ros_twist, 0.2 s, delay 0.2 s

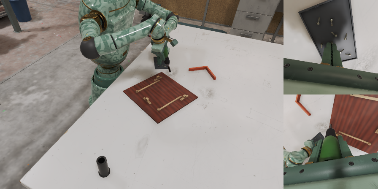R 528 -210 244, 12 43 -90, 2 -90 -43, 36. L 414 37 15, 0 0 -100, 100 -5 0, 2. Base. Camera 815 -1074 792, -32 66 -68, 90 44 0

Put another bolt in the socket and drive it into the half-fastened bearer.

right_twist: {linear: {x: 0.000, y: 0.000, z: 0.000}, angular: {x: 0.00, y: 0.00, z: 0.00}}
right_gripper: {position: 0.001}
left_twist: {linear: {x: 0.006, y: -0.004, z: 0.084}, angular: {x: -0.06, y: 0.02, z: 0.81}}
left_gripper: {position: 0.000}
cmd_vel: {linear: {x: 0.000, y: 0.000}, angular: {z: 0.00}}
